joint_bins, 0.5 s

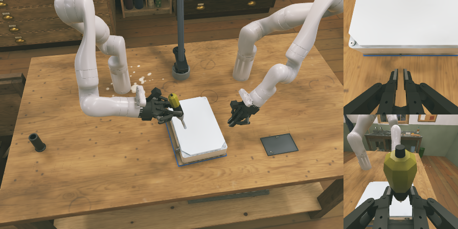R joints -16 36 -10 105 -64 78 -39, 472 -109 282, -8 94 -34, 100 9 2, 32. L joints -32 44 -44 126 -10 15 93, 415 173 74, 6 -53 -85, -100 -10 -1, 12. Camera 1148 -214 1131, -61 8 -79, 14 99 0

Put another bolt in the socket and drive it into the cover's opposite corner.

128 128 128 128 128 129 128 0 138 124 135 127 128 128 123 45
